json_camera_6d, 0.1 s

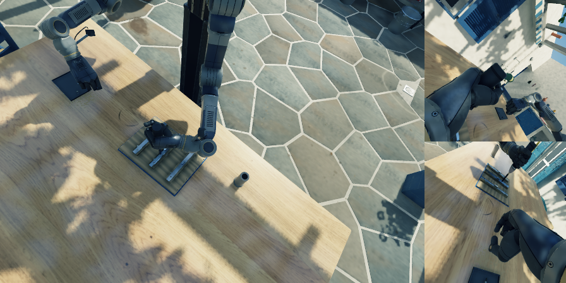R -499 -236 927, -17 42 89, 66 72 -21, 2, tips 18 35 107, 19 59 108, 6 44 74, -10 40 66, -21 39 60. L -234 -68 772, -68 -72 13, 66 -54 52, 0, tips 36 -62 103, 19 -35 72, 6 -34 71, -9 -29 67, -21 -28 66. Base. Camera 907, 17 -42 -89
{"right": {"position": [-0.499, -0.236, 0.927], "rotation": [0.732, -0.555, 0.396, 0.661, 0.719, -0.215], "gripper": 0.002, "thumb": [0.018, 0.035, 0.107], "index": [0.019, 0.059, 0.108], "middle": [0.006, 0.044, 0.074], "ring": [-0.010, 0.040, 0.066], "little": [-0.021, 0.039, 0.060]}, "left": {"position": [-0.234, -0.068, 0.772], "rotation": [0.306, -0.445, -0.841, 0.662, -0.536, 0.524], "gripper": 0.000, "thumb": [0.036, -0.062, 0.103], "index": [0.019, -0.035, 0.072], "middle": [0.006, -0.034, 0.071], "ring": [-0.009, -0.029, 0.067], "little": [-0.021, -0.028, 0.066]}, "base": [0.000, 0.000, 0.000]}

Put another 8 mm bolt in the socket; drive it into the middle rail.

{"right": {"position": [-0.499, -0.236, 0.927], "rotation": [0.732, -0.555, 0.396, 0.661, 0.718, -0.215], "gripper": 0.001, "thumb": [0.017, 0.035, 0.107], "index": [0.019, 0.059, 0.107], "middle": [0.006, 0.044, 0.075], "ring": [-0.010, 0.041, 0.066], "little": [-0.021, 0.039, 0.059]}, "left": {"position": [-0.233, -0.068, 0.772], "rotation": [0.303, -0.449, -0.840, 0.662, -0.535, 0.525], "gripper": 0.000, "thumb": [0.034, -0.066, 0.101], "index": [0.021, -0.044, 0.056], "middle": [0.005, -0.043, 0.058], "ring": [-0.011, -0.040, 0.052], "little": [-0.022, -0.040, 0.044]}, "base": [0.000, 0.000, 0.000]}
